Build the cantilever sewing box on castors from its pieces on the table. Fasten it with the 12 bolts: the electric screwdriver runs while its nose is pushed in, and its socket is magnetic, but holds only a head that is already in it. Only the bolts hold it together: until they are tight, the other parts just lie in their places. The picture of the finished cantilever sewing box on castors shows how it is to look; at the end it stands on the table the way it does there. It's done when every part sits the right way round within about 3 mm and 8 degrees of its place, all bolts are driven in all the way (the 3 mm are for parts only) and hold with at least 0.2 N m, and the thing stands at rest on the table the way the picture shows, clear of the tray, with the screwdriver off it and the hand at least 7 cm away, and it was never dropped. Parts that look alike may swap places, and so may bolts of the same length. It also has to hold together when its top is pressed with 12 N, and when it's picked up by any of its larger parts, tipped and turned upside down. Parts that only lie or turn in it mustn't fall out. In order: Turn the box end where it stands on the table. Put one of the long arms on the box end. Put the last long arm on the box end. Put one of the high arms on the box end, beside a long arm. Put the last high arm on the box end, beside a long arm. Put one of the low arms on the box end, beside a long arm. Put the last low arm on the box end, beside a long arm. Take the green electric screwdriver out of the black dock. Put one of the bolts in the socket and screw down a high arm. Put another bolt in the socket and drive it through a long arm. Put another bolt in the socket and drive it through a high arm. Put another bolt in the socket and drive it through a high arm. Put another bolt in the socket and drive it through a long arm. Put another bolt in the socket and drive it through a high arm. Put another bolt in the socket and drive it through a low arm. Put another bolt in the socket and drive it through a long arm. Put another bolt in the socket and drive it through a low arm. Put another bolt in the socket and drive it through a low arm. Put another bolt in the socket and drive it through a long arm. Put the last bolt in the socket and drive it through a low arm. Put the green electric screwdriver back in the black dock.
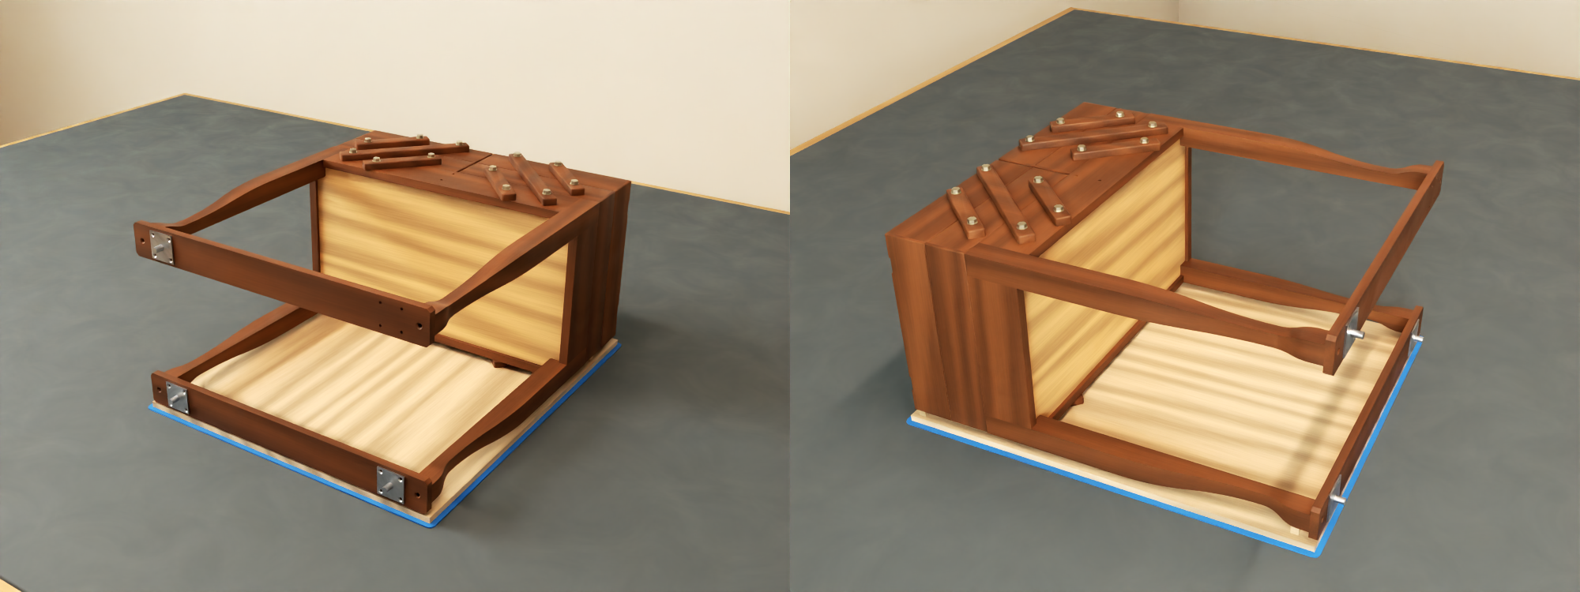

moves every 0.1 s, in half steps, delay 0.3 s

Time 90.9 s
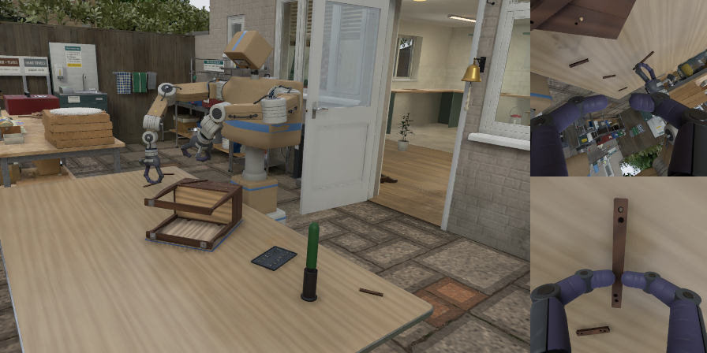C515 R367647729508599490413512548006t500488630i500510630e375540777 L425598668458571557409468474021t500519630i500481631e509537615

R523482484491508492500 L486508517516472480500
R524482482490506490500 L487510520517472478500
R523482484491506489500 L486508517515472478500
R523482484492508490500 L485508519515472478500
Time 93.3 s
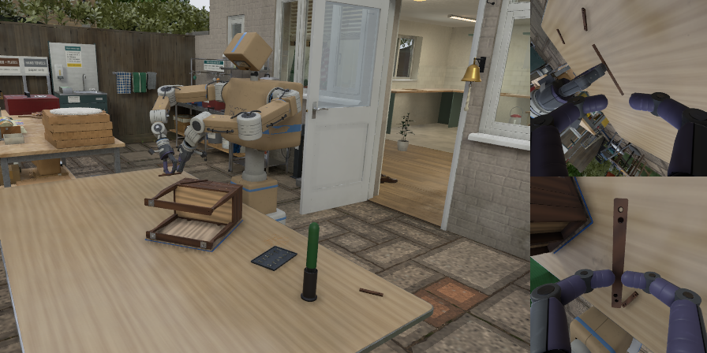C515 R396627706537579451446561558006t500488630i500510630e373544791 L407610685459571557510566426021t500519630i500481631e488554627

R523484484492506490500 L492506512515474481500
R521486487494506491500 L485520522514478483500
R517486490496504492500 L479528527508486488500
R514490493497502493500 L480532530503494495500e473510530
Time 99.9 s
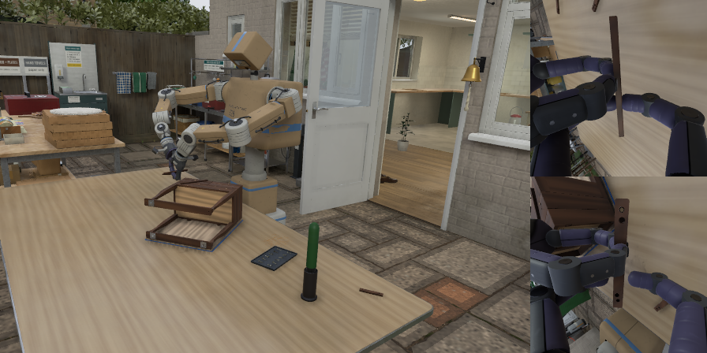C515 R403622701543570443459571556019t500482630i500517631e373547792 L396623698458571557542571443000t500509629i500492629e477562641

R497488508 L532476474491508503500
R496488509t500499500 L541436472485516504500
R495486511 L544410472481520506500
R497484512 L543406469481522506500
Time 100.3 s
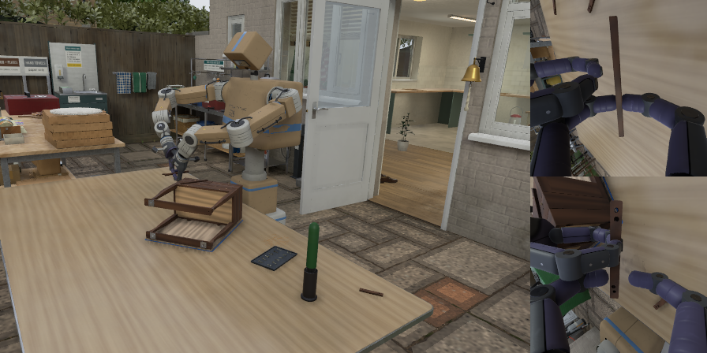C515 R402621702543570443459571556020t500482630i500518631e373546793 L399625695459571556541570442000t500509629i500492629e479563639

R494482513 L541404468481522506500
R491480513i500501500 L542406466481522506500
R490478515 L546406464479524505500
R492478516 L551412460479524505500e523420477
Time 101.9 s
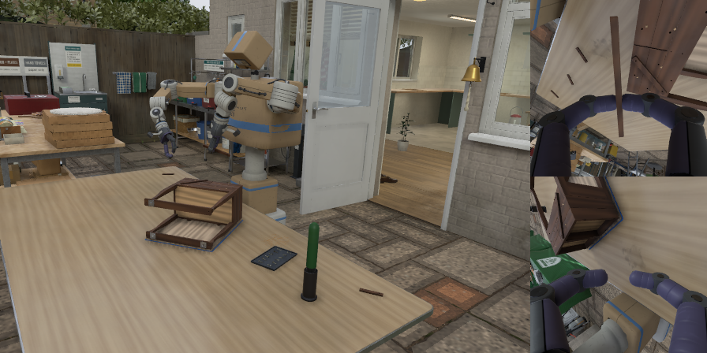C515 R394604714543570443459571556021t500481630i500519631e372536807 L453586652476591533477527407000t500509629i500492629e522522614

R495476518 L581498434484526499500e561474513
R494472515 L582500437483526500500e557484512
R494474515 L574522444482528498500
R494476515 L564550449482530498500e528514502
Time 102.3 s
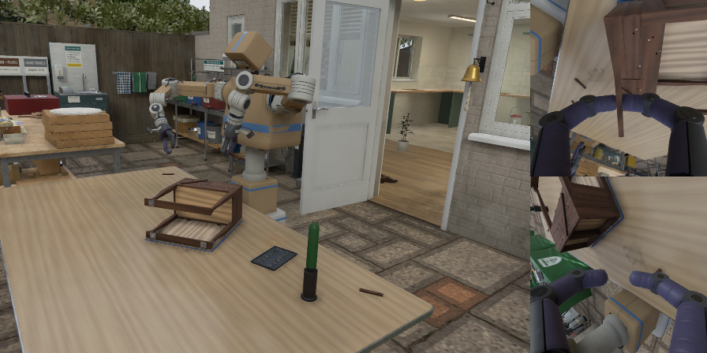C515 R392599717542570443458571556021t500481630i500519631e373533811 L469585637481594527459517410000t500509629i500493629e537516616

R493480514 L550576459483528496500
R494478513 L539588468483528496500
R495478511 L535594473485528497500
R497482512 L537596474485528497500
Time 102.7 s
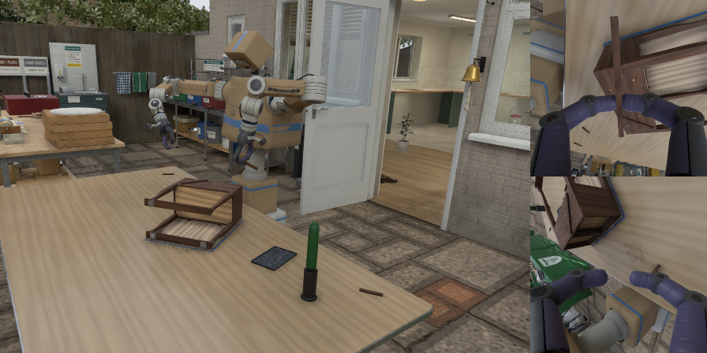C515 R391595720542570443459571557021t500481630i500519631e373531814 L483595627486597520442508419000t500509629i500493629e545519617

R498484513 L536596476485528497500
R498484511 L533592479486526495500e490544493
R499484509 L535594478485528494500
R500488507 L534594475486528495500e491550496
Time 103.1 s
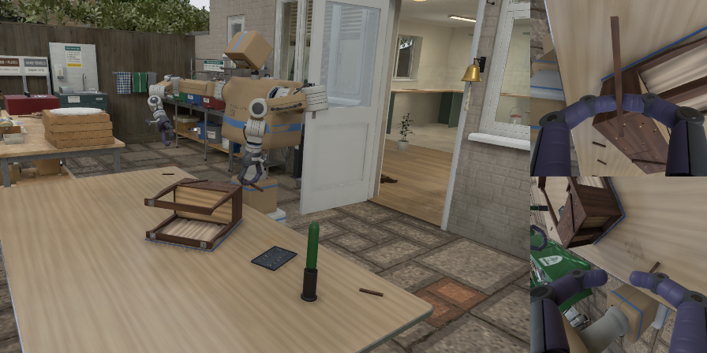C515 R390592721543570443458571557021t500481630i500519631e374529816 L489613621491599514429503430000t500509629i500493629e546525616

R500490507e502494501 L534594475486530495500
R498490506 L532590474486528495500e485546497
R497488505499500502500e499488497 L522580481489520498500
R500496507 L516574491494510498500e483544500
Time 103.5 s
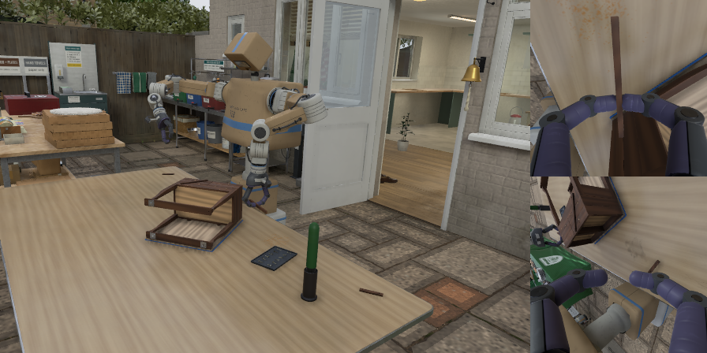C515 R389590723543570443459571557021t500481630i500519631e375529818 L497636615498600505414501448000t500509629i500493629e543536614

R499492504 L504552498
R500498507 L506540502497502501500
L499518502
hold
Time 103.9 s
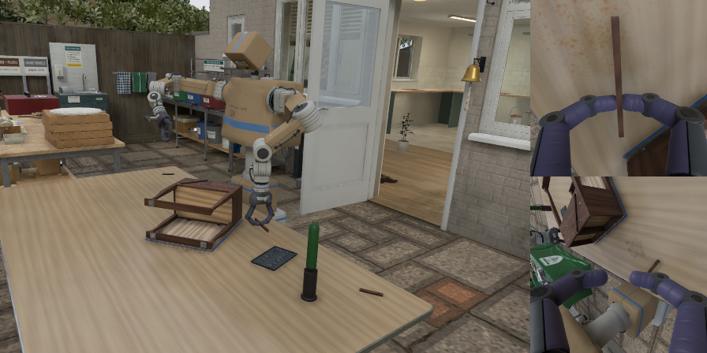C515 R389588724542570443458571556021t500481630i500519631e375527818 L501652612501600501410501457000t500509629i500493629e540544614

L501498503499498502500
hold
hold
hold
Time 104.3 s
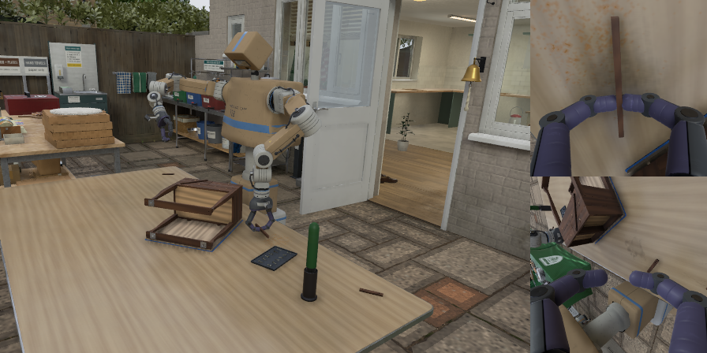C515 R389588724542570443458571556021t500481630i500519631e375527819 L501654612500600500409500458000t500509629i500493629e539545614

L501502503
L501510503
L502514501
L500512500
L500510500
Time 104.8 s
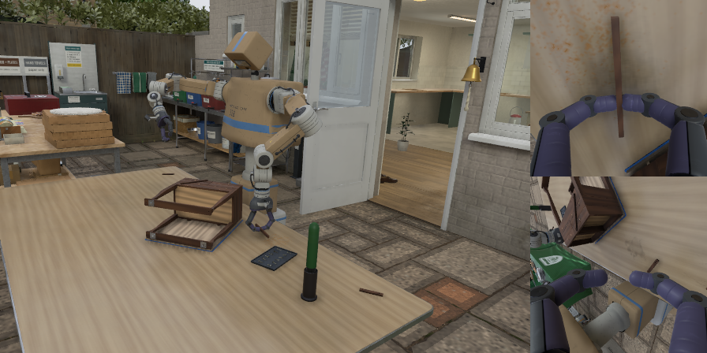C515 R389588724542570443458571556021t500481630i500519631e375527819 L501655612500600500410500457000t500509629i500493629e539546614

L502508501i500509495
Lt500497499i500504498
Lt500501500i500499500
Lt500503500i500498500
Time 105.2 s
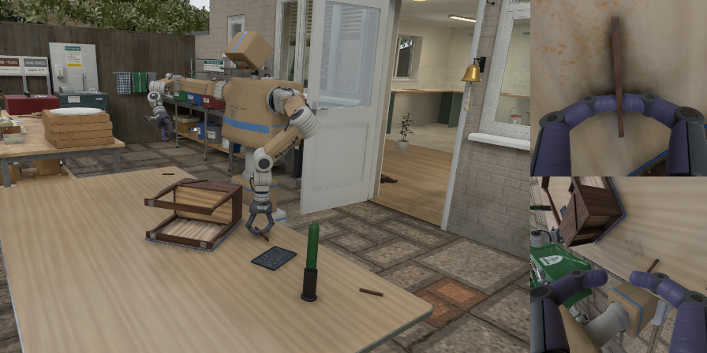C515 R389588724542570443458571556021t500481630i500519631e375527819 L501658612500600500410500457000t500509629i500493629e537547614

Lt500505500i500496500
Lt500504500i500496500
Li500496500
Li500497501
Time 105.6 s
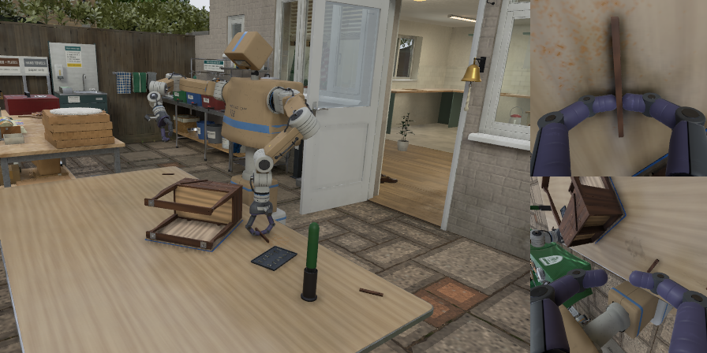C515 R389588724542570443458571556021t500481630i500519631e375527819 L501659612500600500410500457004t500512629i500491629e537547614

Lt500501500i500497501
L504498498t500504501i500495501
L511496491
L515494488
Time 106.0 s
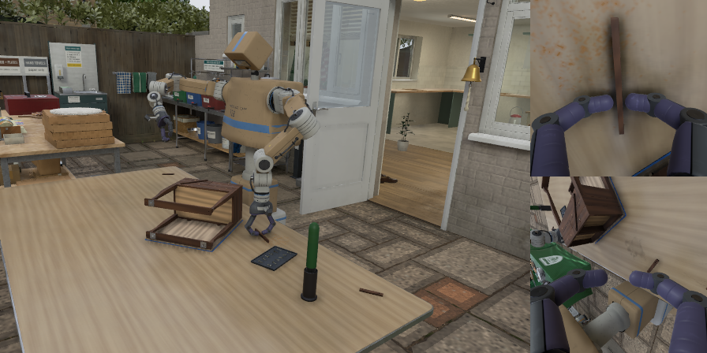C515 R389588724542570443458571556021t500481630i500519631e375527819 L501659612500600500410500457012t500515629i500486630e537547614

L518494491t500501500
L517494497
L513496502
L508498506
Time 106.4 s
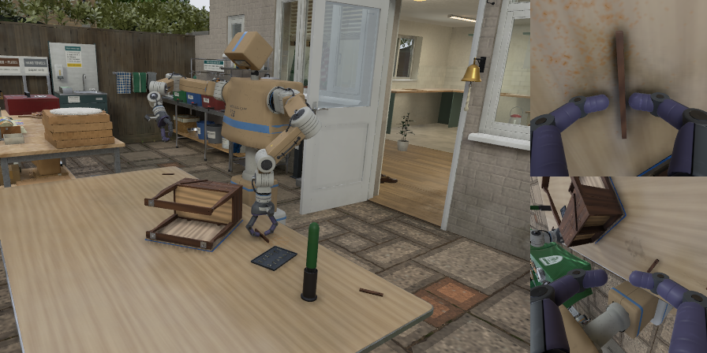C515 R389588724542570443458571556021t500481630i500519631e375527819 L503658610500600500410500457020t500519630i500482630e540547615

L507498504
L505494503
L502488504
L499482502
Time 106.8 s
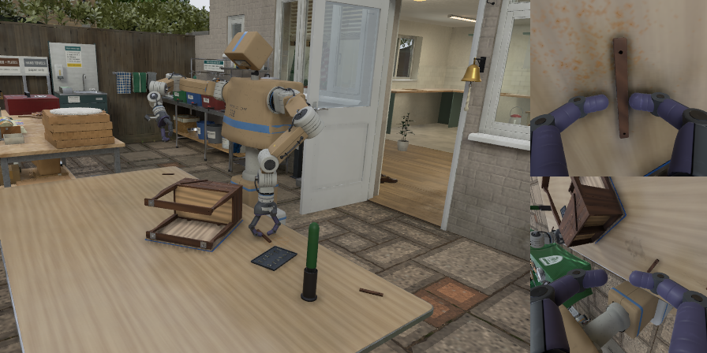C515 R389588724542570443458571556021t500481630i500519631e375527819 L505658610500600500410500457020t500519630i500482630e541547615

L497480501
L497486501
hold
hold
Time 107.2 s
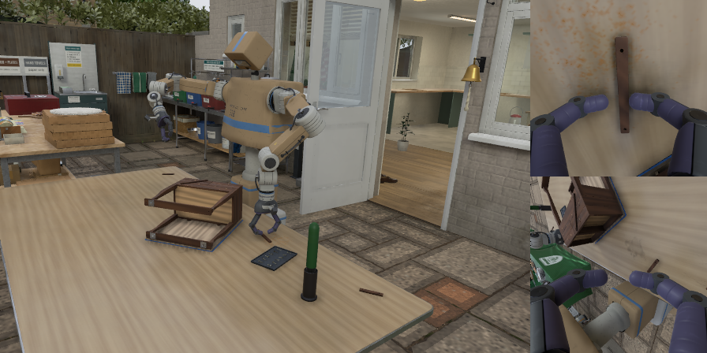C515 R389588724542570443458571556021t500481630i500519631e375527819 L505655610500600500410500457020t500519630i500482630e543545615

hold
L502496501
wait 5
L499502502
L498508503
L496512502
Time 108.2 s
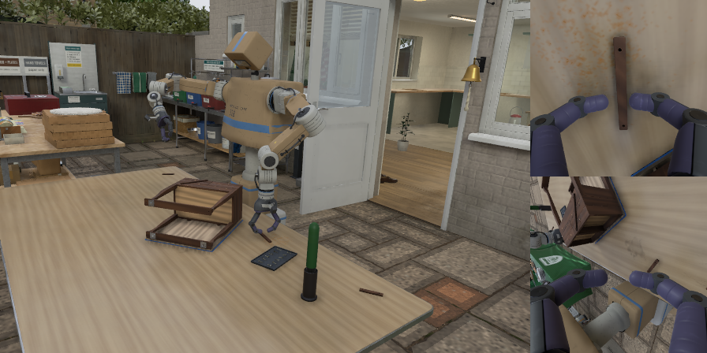C515 R389588724542570443458571556021t500481630i500519631e375527819 L505655610500600500410500457020t500519630i500482630e543545615

L496514502
L496512502
L499508502
L501504503
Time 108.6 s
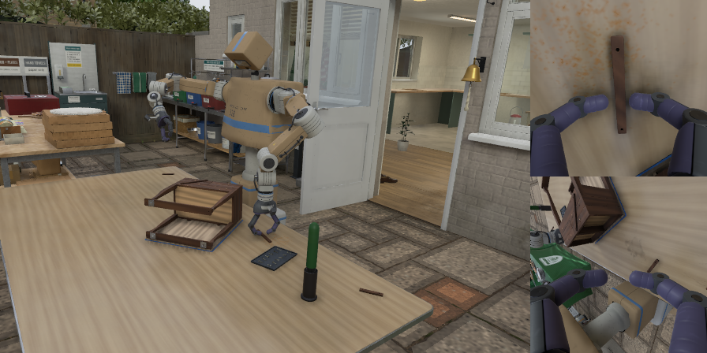C515 R389588724542570443458571556021t500481630i500519631e375527819 L504657610500600500410500457020t500519630i500482630e541546615

L503502502
hold
L502502501i500499501
hold
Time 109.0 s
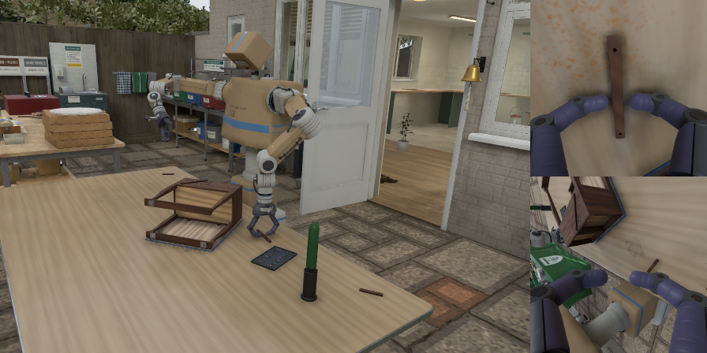C515 R389588724542570443458571556021t500481630i500519631e375527819 L504659610500600500410500457020t500519629i500482630e540547615

Lt500501501
L503502502i500499502
Lt500500502i500500502
Lt500499500i500501500
Lt500496499i500506498
Lt500493497i500510495
Lt500493497i500511495
Lt500494498i500508497
Lt500496500i500505499
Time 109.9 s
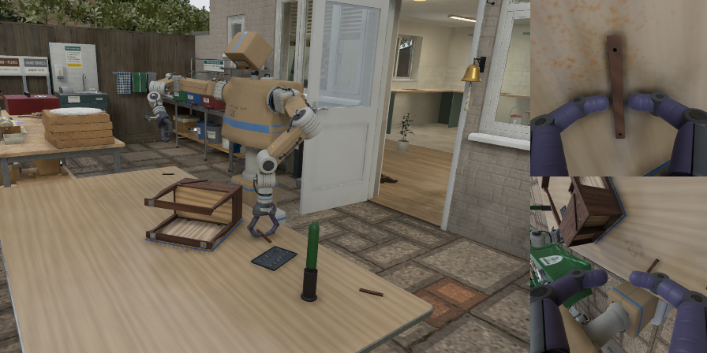C515 R388588724542570443458571556021t500481630i500519631e375527819 L504659610500600500410500457015t500516628i500485629e540548615

Li500506498
Lt500494498i500508497
hold
Li500509497
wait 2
Lt500494497
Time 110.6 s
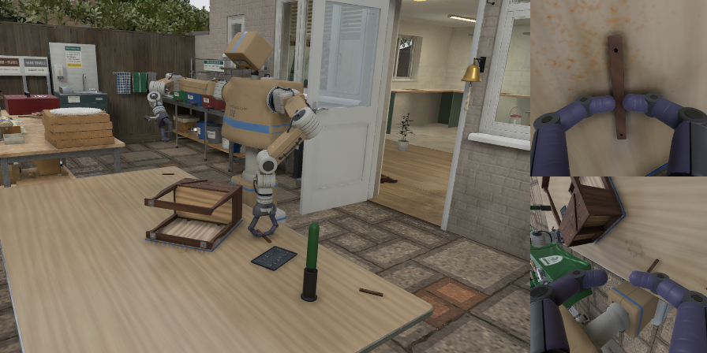C515 R389588724542570443458571556021t500481630i500519631e375527819 L504659610500600500410500457007t500513628i500489628e540547615

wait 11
Li500509496
hold
hold
hold
hold
hold
hold
hold
hold
hold
L503496502
L502492501
L502488501t500493497i500510495
L499480502
L499472502t500493497
L502460501i500511494
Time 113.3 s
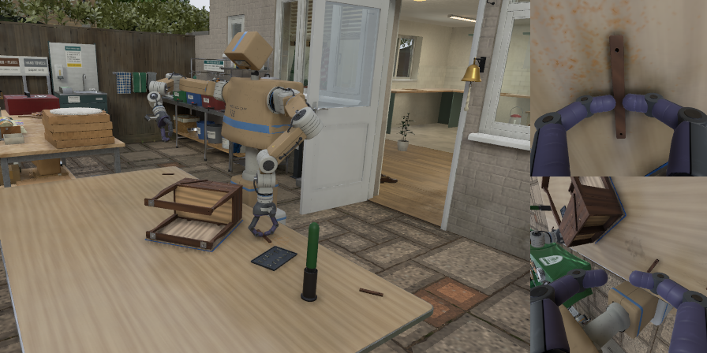C515 R389588724542570443458571556021t500481630i500519631e375527819 L504658610500600500410500457006t500512629i500489629e540547615

L501446503t500493496
L494432508
L485422514e506466499
L479418517
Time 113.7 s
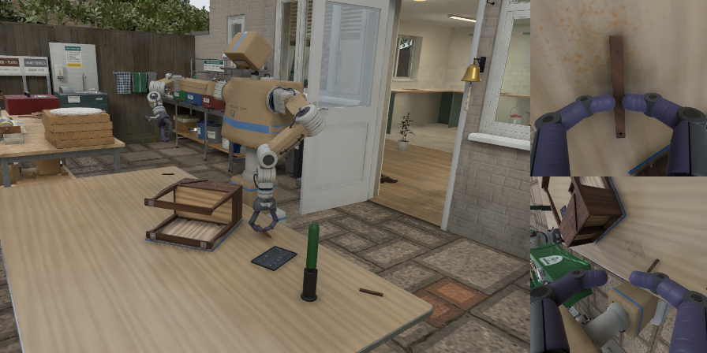C515 R389588724542570443458571556021t500481630i500519631e375527819 L504651610500600500410500457006t500512629i500489629e544543615

L478418519
L478418519
L478416519
L478416519
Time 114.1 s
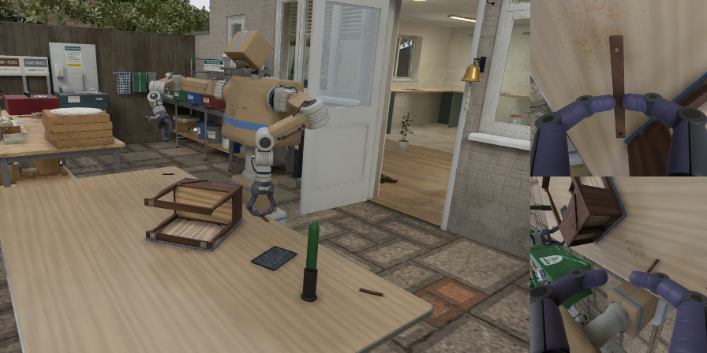C515 R389588724542570443458571556021t500481630i500519631e375527819 L500635613500600499410499457006t500512629i500489629e546537615

L477416520e481460496
L477418520e475450498
L476418518e471444500
L465438527e456446501
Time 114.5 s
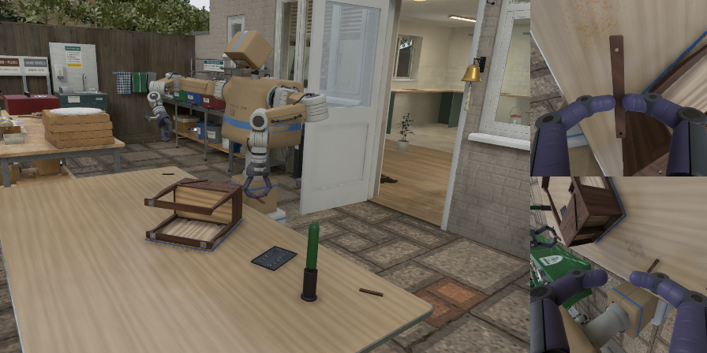C515 R389588724542570443458571556021t500481630i500519631e375527819 L495618616499600499410499457006t500512629i500489629e545531615

L447466542
L436488551
L434498554
L434502554e412480505
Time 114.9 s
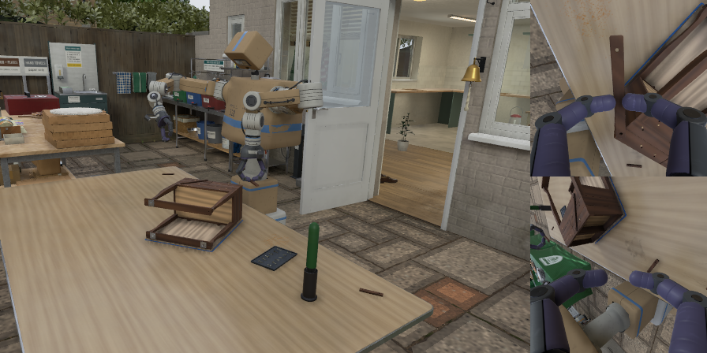C515 R389588724542570443458571557021t500481630i500519631e375527819 L487606622500600499410500457006t500512629i500489629e537521615

L435500553502502501500
L434500554
L436502555
L447516546500500500500
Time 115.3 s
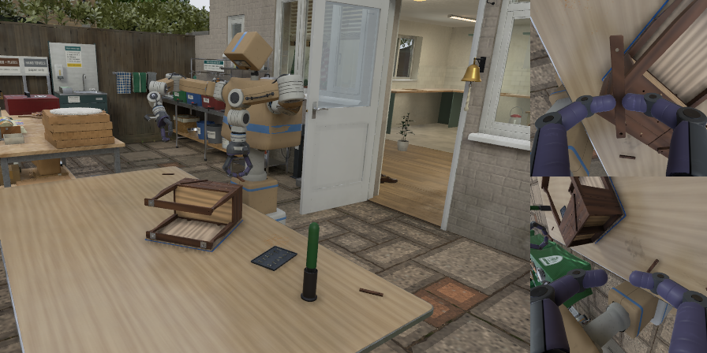C515 R388588724542570443458571556021t500481630i500519631e375527819 L473606633501600500409500458006t500512629i500489629e520516616

L460536533
L480542518
L497536505
L504520498
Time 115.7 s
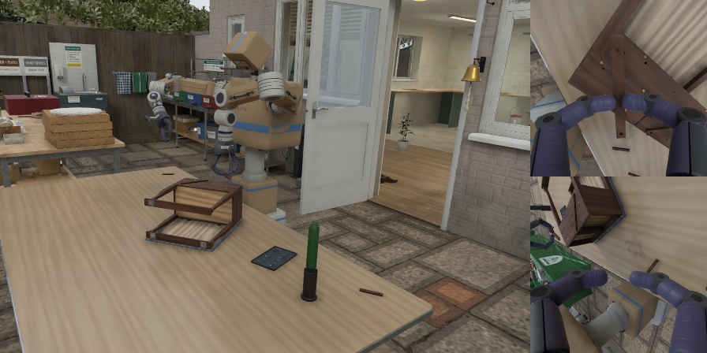C515 R388588724542570443458571556021t500481630i500519631e375527819 L462610642501600500409501458006t500512629i500489629e504518619

hold
hold
L502498501499500502500
hold
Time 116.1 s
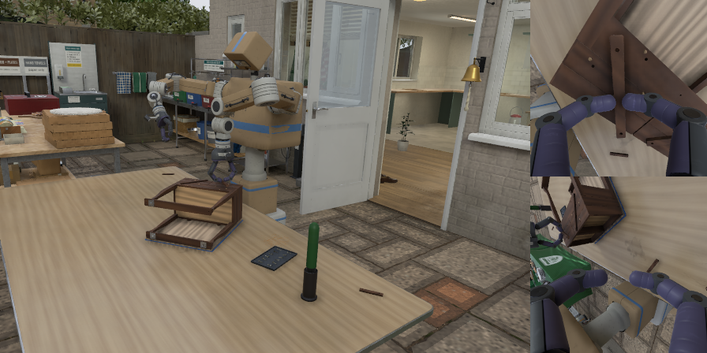C515 R388588724542570443458571556021t500481630i500519631e375527819 L461615642501600500409501458006t500512629i500489629e502521619

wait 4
L503500499
L503504499
L503508499
L502508501
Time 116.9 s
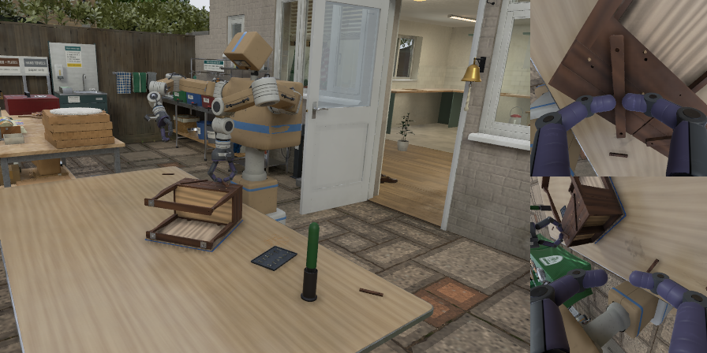C515 R388588724542570443458571556021t500481630i500519631e375527819 L461615642500600499409500458006t500512629i500489629e502522619

L502506501501498498500
hold
L501500498500500500500
L503500499
